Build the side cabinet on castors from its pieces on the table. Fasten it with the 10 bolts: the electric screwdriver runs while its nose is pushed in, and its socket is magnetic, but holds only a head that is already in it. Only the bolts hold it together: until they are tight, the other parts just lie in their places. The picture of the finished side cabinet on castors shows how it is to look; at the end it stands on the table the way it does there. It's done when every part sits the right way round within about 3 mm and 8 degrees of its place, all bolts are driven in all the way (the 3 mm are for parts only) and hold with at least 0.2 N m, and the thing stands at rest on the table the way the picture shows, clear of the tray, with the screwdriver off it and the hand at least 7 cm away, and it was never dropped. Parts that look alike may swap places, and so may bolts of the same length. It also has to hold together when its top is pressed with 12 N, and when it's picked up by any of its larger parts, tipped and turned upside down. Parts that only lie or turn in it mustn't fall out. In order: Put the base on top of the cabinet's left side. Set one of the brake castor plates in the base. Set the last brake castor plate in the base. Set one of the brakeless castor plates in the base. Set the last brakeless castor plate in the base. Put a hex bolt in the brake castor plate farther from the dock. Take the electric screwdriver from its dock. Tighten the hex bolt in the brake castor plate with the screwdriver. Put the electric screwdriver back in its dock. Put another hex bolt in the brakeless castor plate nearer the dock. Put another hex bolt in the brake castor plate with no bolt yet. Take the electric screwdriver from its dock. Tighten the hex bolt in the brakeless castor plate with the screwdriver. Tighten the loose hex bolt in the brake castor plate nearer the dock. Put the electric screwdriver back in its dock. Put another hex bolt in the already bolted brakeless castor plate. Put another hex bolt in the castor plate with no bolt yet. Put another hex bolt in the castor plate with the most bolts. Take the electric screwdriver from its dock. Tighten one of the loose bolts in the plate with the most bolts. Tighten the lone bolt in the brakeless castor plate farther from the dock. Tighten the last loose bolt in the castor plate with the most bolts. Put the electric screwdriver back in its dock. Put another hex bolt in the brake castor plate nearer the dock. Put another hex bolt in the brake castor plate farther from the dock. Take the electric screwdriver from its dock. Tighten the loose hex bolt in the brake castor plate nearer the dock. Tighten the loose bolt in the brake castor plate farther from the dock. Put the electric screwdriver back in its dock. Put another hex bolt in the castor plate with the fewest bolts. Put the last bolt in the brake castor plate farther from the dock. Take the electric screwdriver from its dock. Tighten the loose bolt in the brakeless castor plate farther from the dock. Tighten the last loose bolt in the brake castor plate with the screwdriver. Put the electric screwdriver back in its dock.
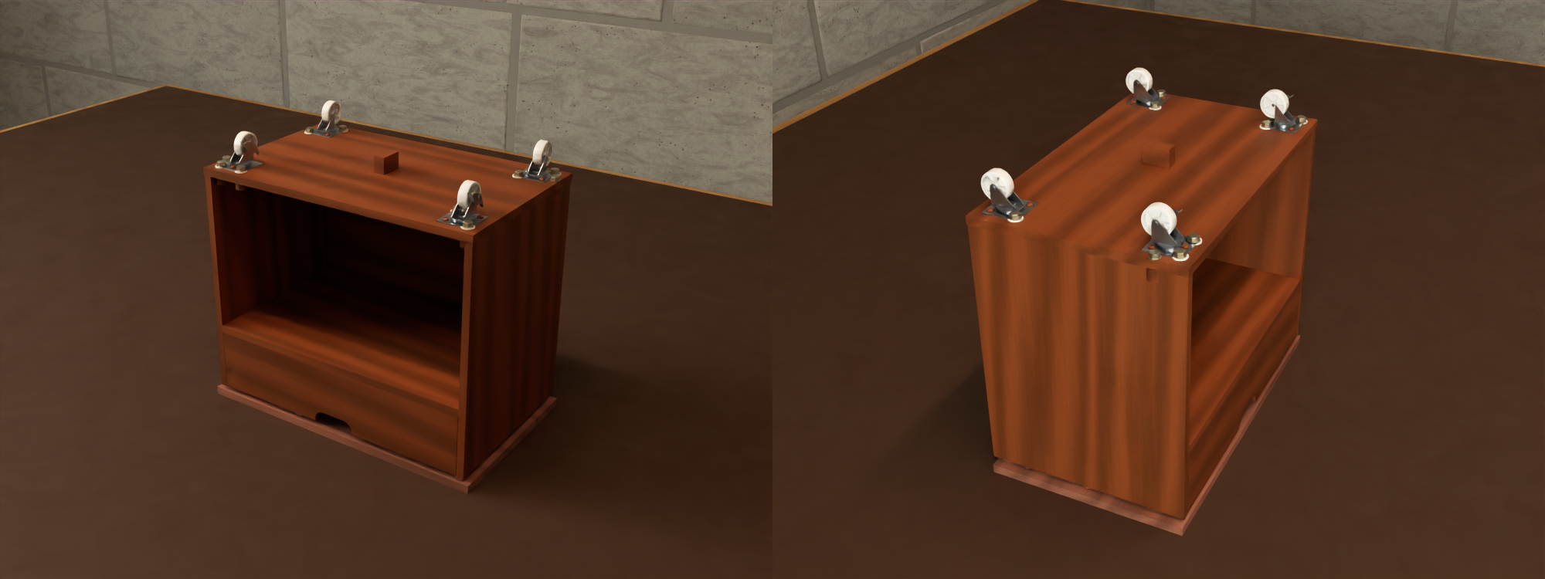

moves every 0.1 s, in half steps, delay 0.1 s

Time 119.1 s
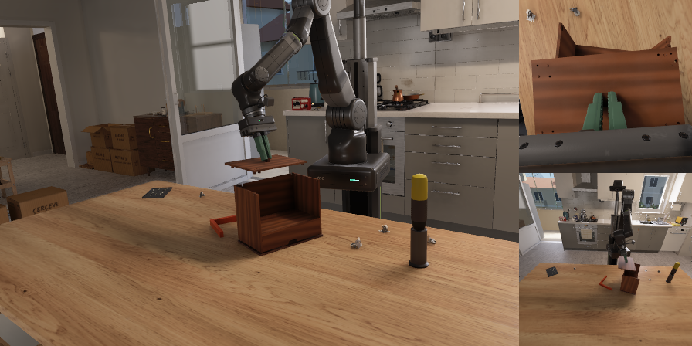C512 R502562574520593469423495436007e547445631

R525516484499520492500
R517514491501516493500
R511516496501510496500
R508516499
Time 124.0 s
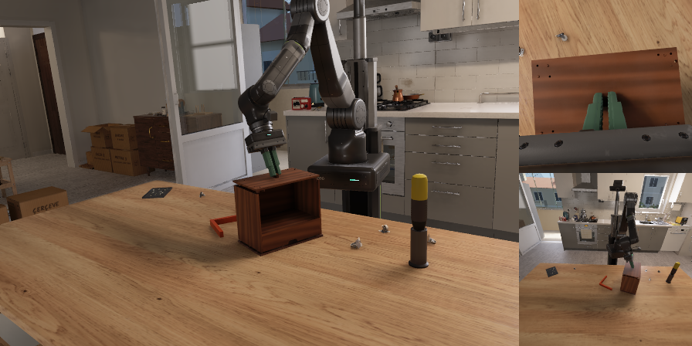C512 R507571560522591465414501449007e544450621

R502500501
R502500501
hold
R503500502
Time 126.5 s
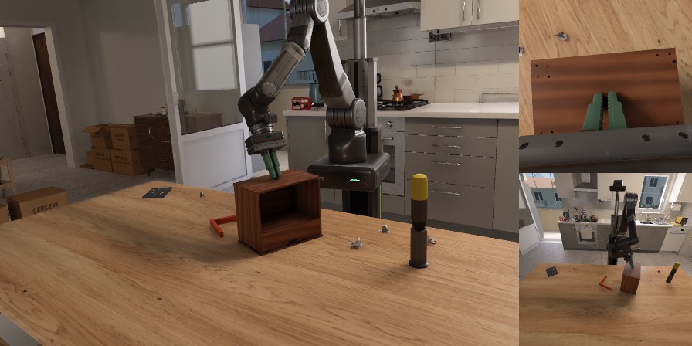C512 R507573560522591465414501449007e544451620

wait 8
R503500502498500503500
R503498502496500505500
hold
R506498502
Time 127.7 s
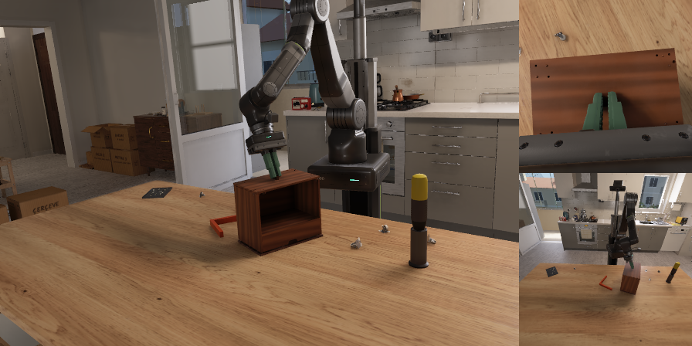C512 R507573560520591464414499449007e544451621

R505500504
R502500504
R500498503
R499498502
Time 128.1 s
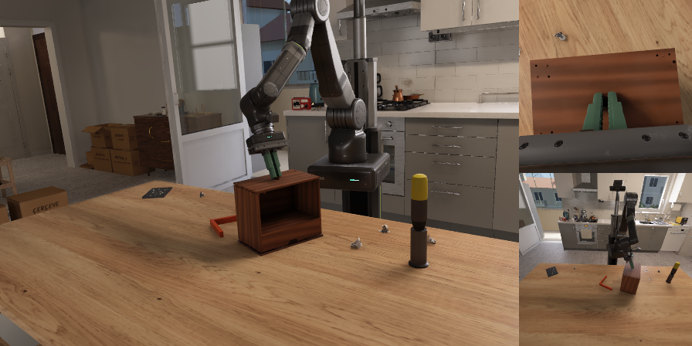C512 R507573560520591464414498449007e544450621

R501498498
hold
R504498501
R505498504
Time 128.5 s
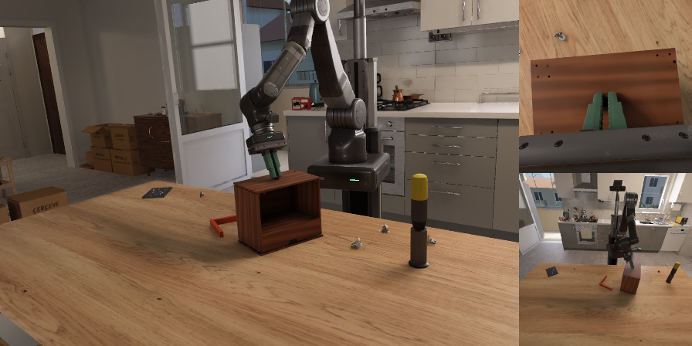C512 R507573560520591464414499449007e544451621

R501500506499502502500
R499500504
R499498502
R500498500
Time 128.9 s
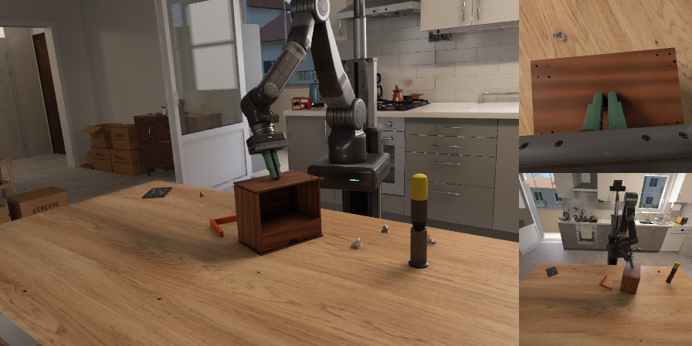C512 R507573560519591463414498449007e544450621

R503500500
hold
hold
R500500503
hold
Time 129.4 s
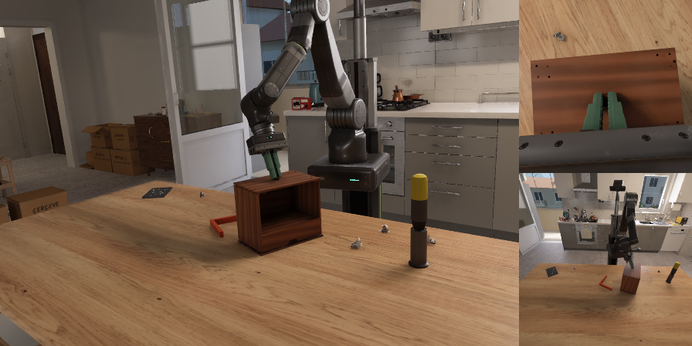C512 R507573560519591463414498449007e544450621

R502498501500498500500
R502498501
R502498501500500500500
hold
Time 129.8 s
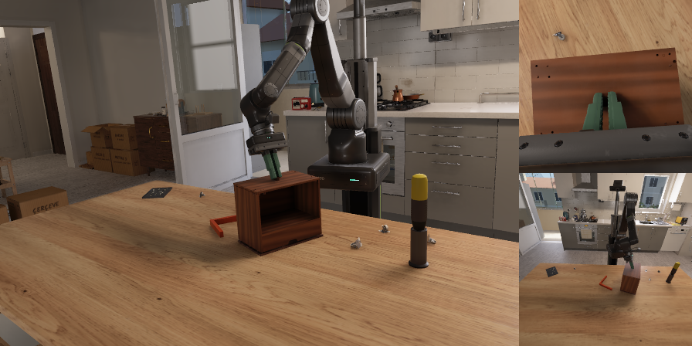C512 R507573560520591464414498449007e544451620

hold
hold
hold
hold
R502500501500500500514
R502500501500500500513
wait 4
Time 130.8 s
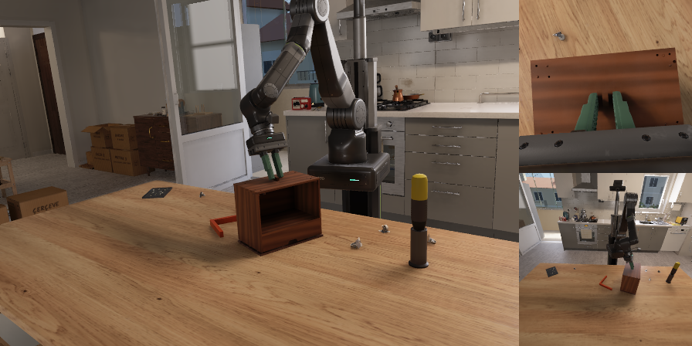C512 R507574560520591464414498449020e544451620

R502496504
R501490506
R498482506
R498474506
R498472506
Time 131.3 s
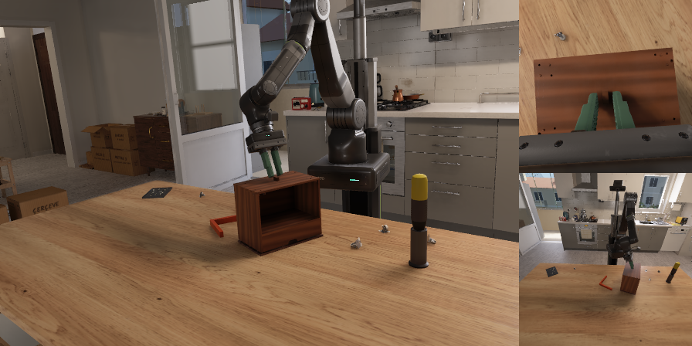C512 R507571561520591464414498449020e545450622

R499474507
R499480504
R500484503
R502488501
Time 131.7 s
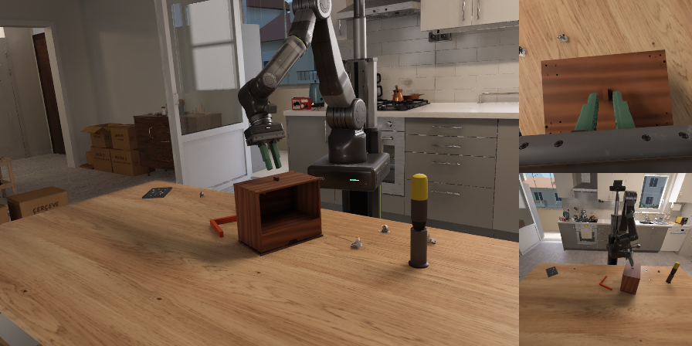C512 R506566562520591463414498449020e547448625

hold
hold
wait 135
R502498501500500500508
R502484497
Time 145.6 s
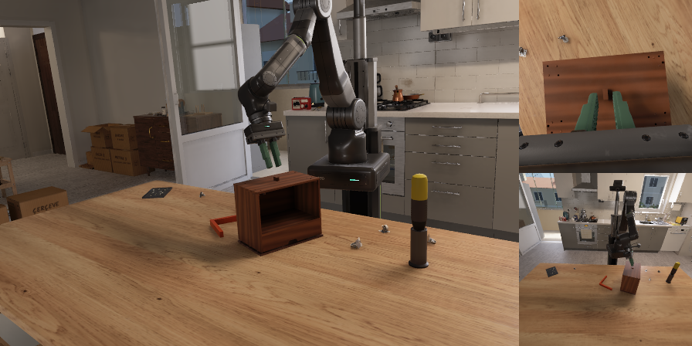C512 R506565562520591464414498449020e547447625

R506466489
R515452471502496501500
R523446447502492501500
R543454432502490501500
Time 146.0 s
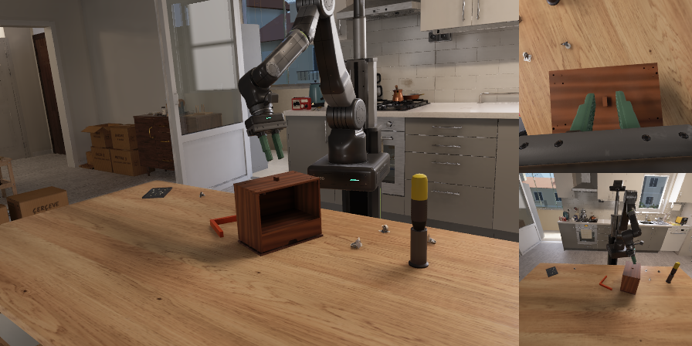C512 R508557557520591465415498447028e550446626

R558470429503490500500
R573494438503490500500
R584520451502488501500
R586544468503488502500
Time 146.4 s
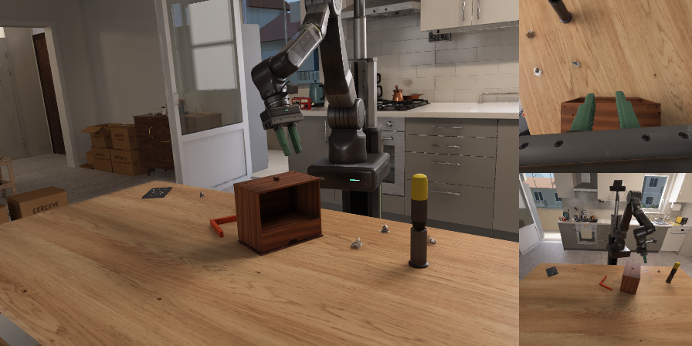C512 R522554542523592468420499441028e555447621

R581562484503490502500
R572574495502490501500
R564580502502490501500
R556588506502488501500
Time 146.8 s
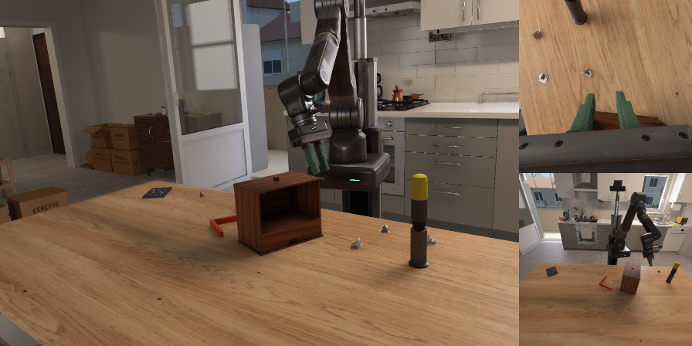C512 R539568538524593473425500434028e560449613

R549590505502488501500
R543594503503490502500
R538596504503490502500
R530594503502490501500
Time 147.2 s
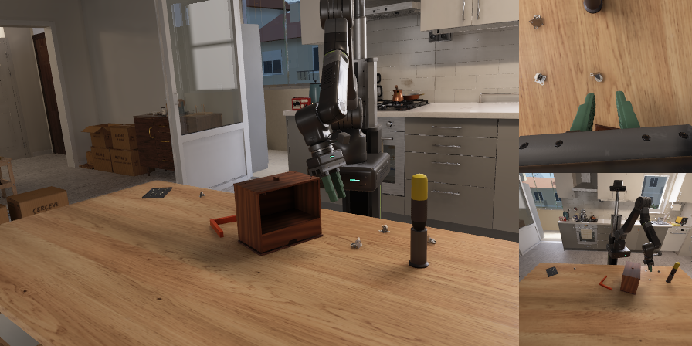C512 R549589539524594477431500428028e562457601

R524588501500490503500
R516576499500490503500
R511562499502492501500
R507546501502496501500
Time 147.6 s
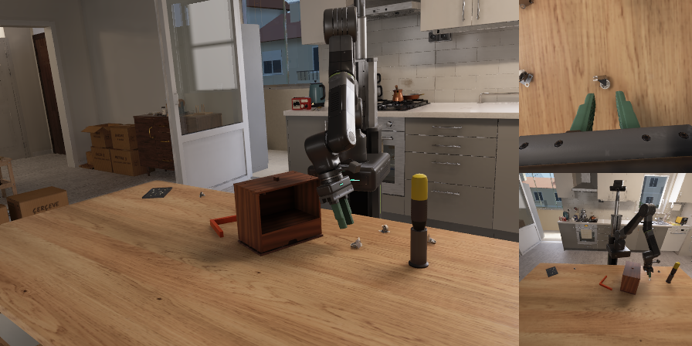C512 R554608539524595480436500423028e562468588

R506532499
R503516500
R500506500
hold
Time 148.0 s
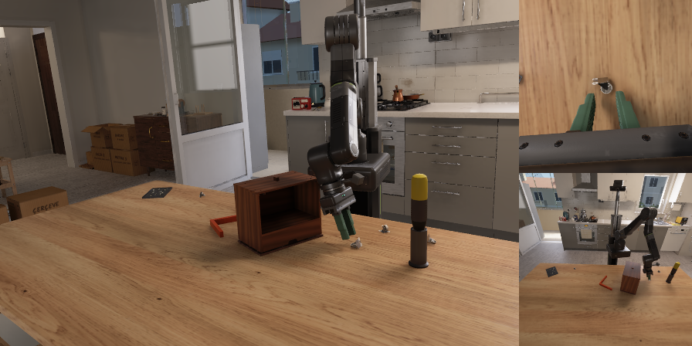C512 R555614538524595481437500422028e562474583

hold
hold
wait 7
R500500503503500502500
R503508500510500510500
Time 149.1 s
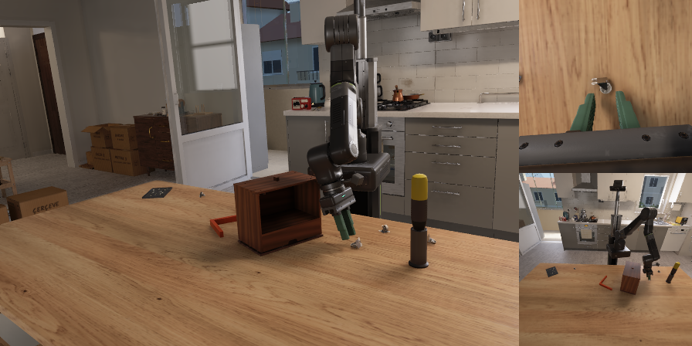C512 R555614538524595481437500422028e562474583

R504516495513500515500
R505518496509500512500
R503518500
R503512500
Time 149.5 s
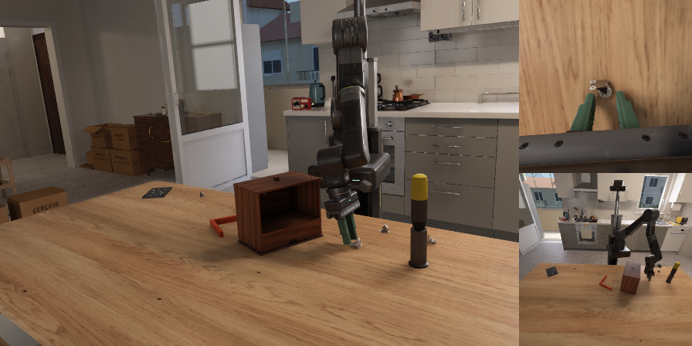C512 R556618537516598488437501422028e566476580

R502506501500500500500
R502502501
R500502503
hold
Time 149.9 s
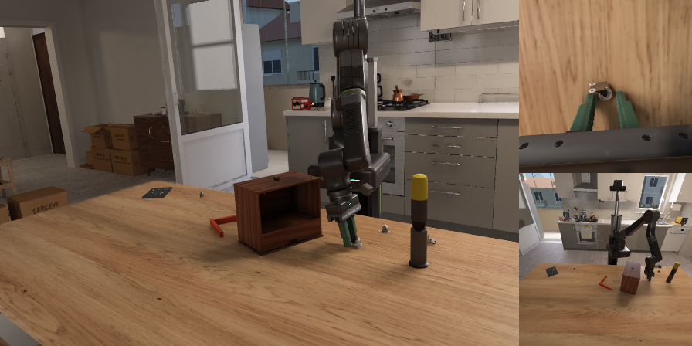C512 R556619537516598488437501422028e567478579

R500500503500500500497
R500500500500500500496
R500500500500500500508
R500498503
hold
